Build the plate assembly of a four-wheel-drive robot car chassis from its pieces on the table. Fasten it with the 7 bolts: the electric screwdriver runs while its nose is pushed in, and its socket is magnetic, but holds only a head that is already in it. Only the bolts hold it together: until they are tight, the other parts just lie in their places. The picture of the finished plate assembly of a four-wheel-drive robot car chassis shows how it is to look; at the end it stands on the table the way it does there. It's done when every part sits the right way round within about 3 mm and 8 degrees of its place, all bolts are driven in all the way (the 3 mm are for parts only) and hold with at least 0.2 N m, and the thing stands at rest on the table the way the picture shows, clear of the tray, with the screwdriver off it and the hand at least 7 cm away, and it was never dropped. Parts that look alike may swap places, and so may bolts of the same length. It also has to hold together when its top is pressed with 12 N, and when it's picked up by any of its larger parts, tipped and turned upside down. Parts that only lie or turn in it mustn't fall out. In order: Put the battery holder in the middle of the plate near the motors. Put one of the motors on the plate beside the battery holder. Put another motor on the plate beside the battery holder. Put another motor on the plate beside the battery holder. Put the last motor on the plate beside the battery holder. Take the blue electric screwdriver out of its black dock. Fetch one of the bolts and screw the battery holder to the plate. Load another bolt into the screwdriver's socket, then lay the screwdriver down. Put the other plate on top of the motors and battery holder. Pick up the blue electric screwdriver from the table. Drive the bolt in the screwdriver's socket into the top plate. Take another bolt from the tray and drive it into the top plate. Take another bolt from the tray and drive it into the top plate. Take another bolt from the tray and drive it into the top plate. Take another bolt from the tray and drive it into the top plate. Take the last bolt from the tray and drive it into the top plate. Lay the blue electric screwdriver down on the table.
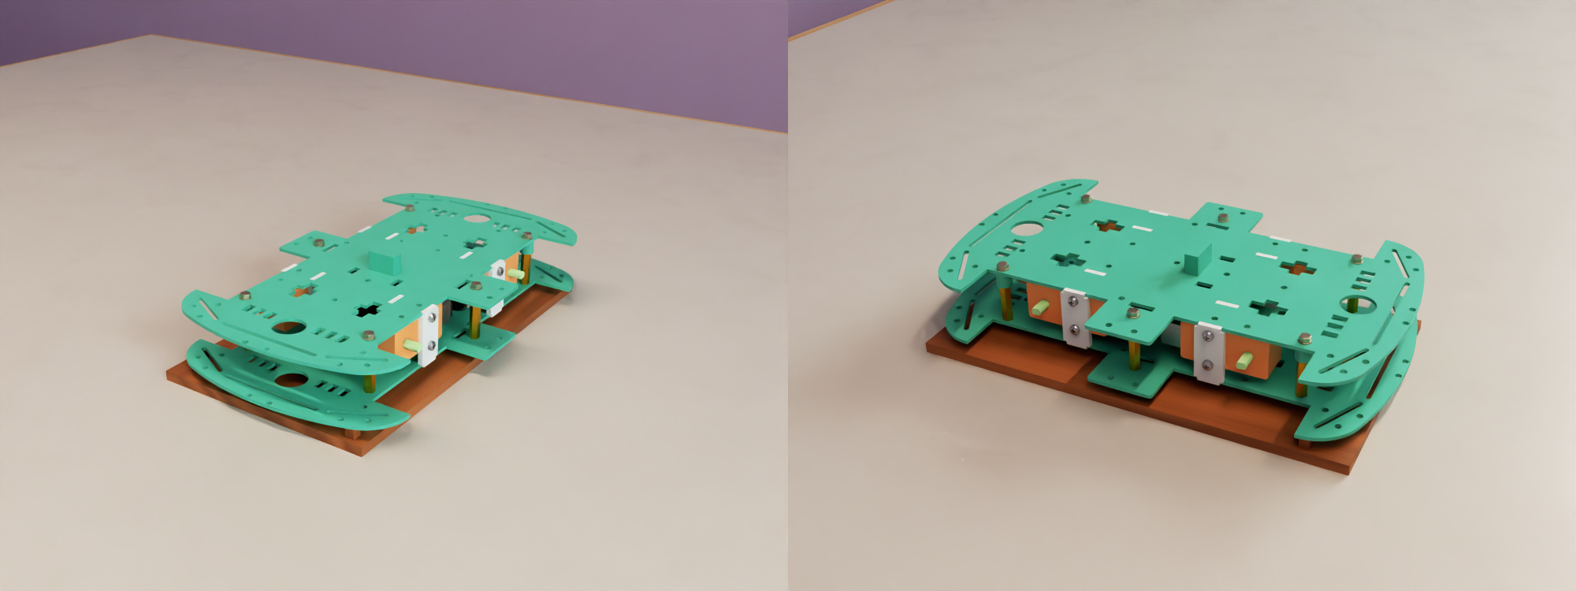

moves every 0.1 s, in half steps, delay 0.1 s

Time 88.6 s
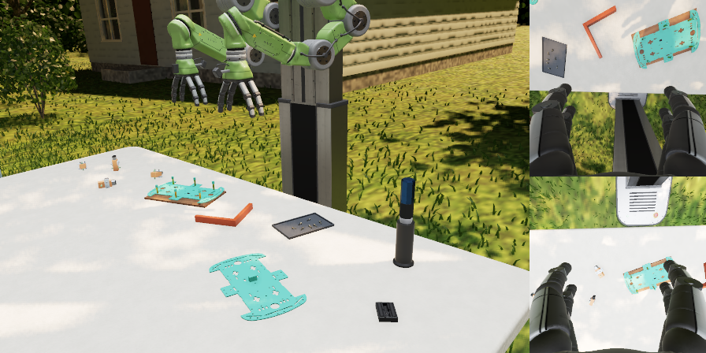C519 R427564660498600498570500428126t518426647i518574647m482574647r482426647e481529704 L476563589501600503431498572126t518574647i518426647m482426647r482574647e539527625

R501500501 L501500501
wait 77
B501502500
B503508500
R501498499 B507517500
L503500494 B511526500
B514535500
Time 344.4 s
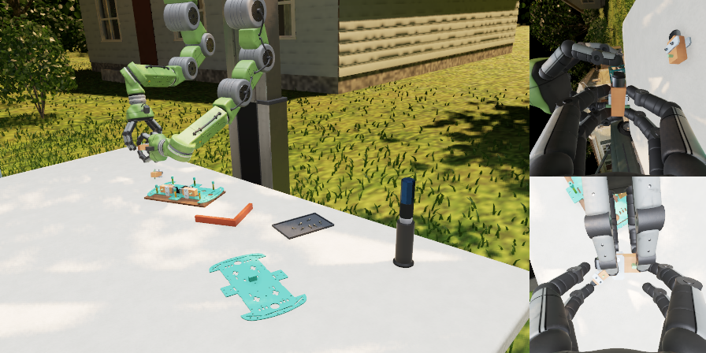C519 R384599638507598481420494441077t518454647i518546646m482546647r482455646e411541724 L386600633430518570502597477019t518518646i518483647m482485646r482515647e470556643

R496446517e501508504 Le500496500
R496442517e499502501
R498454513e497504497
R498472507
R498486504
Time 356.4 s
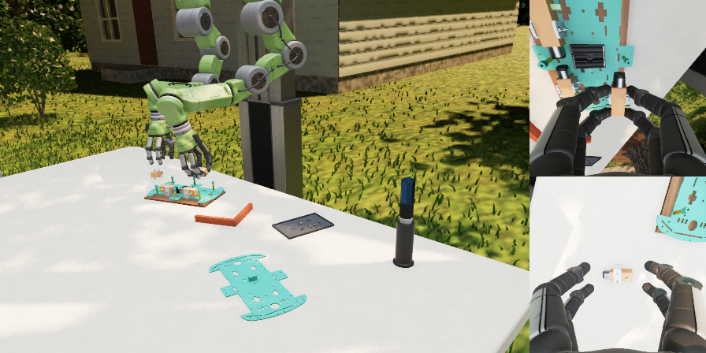C519 R396618653496600492475491403076t518454647i518546646m482546647r482454646e432560728 L438617608532594510540478589019t518518646i518483646m482486646r482515647e485546642

L506516500500498500500
L506520500
L504524502500498500500
L501524501
L501518501
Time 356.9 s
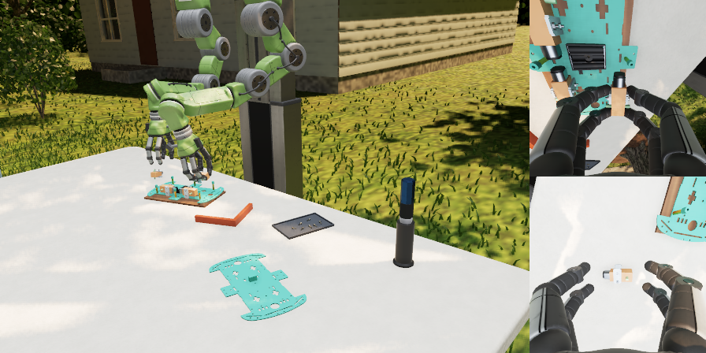C519 R396618653495600492475491403076t518454647i518546646m482546647r482454646e432560728 L439621608531594510539477589019t518518646i518483646m482486646r482515647e485549642

L500510500
hold
hold
hold
hold
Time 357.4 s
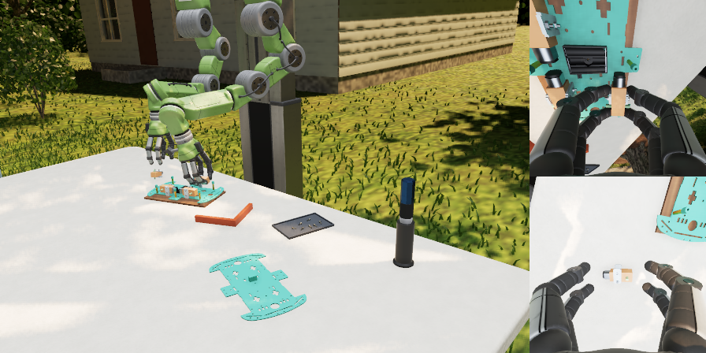C519 R396618653496600492475491403076t518454647i518546646m482546647r482454646e432560728 L439624607532594510538477590019t518518646i518483646m482486646r482515647e485550642

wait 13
L501500501
L500504500
L500506500
L500506500e499514499
L501504501
L501504501
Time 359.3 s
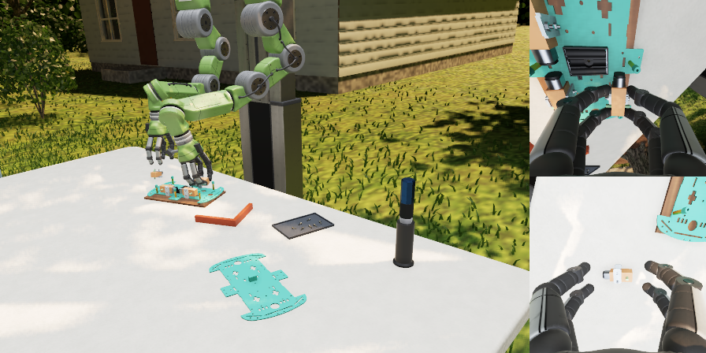C519 R396618653496600492475491403076t518454647i518546646m482546647r482454646e432561728 L439625607532594510538477590019t518518646i518483646m482486646r482515647e485551642

L501502501
L501504501501500499500
L500502500
L501502499
L501504499
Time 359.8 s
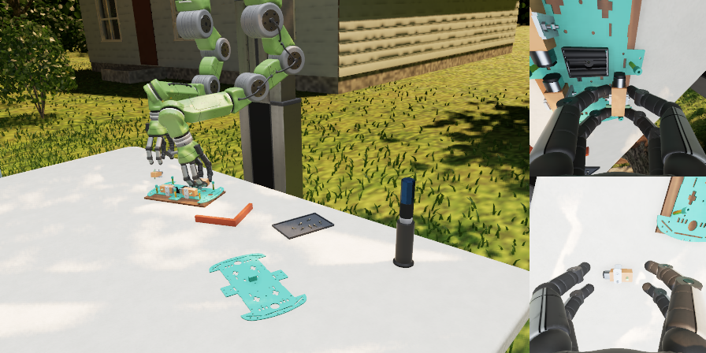C519 R396618654496600492475491403076t518454647i518546646m482546647r482454646e432561728 L439626607532594511538477589019t518518646i518483646m482486646r482515647e484552641

L500504497r499485494
Lt501486494i499519492r499485494
L500502497r499485494
L501502499499500501500r499485494
L501502501491500505500r499485494
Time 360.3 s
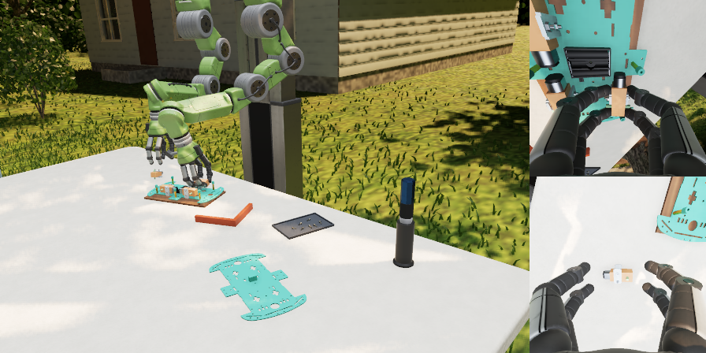C519 R396618654496600492475491403076t518454647i518546646m482546647r482454646e432561728 L438626607532594511538477589019t519518646i518484646m482486646r482515647e484553641

L503504503485500508500
L503504506481500509500
L504504507481500509500m500512496
L502504509481502509500
L502504509484502506500
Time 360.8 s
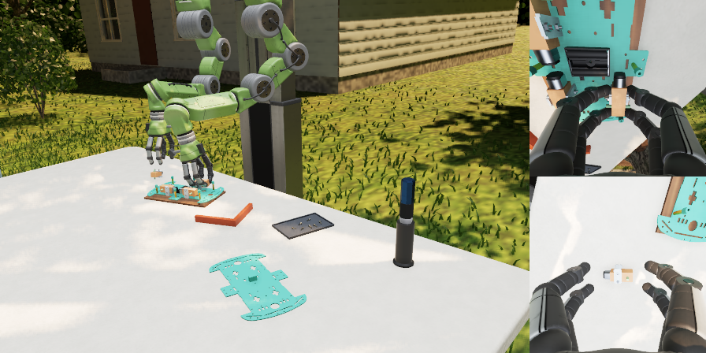C519 R396618654496600492475491403076t518454647i518546646m482546647r482454646e432561728 L439627607526596500540489591019t519518646i518484646m482486646r482515647e490554646

L500504506490500504500
L498504504
hold
L497502503t500487495m500513495
L497502503501504504500
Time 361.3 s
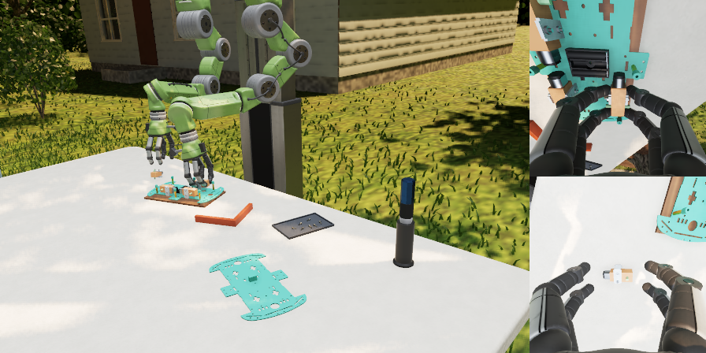C519 R396618654495600492475491403076t518454647i518546646m482546647r482454646e432561728 L438627608524597492540498591019t519518646i518483646m482485647r482515646e494555648

L499502501503506506500
L500504500504506510500
L501504501505504512500
L501504501505498512500
L500504503507492510500
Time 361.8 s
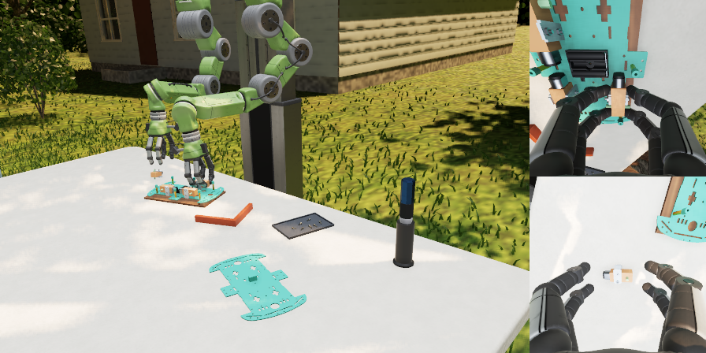C519 R396618654495600492475491403076t518454647i518546646m482546647r482454646e432561728 L439627608518598494544498590019t519518646i518483646m482486646r482515646e496555649

L500504503505488509500
L500504503503490506500
L503502500500496503500r500489496
L501500499501502501500
L501500499501508501500
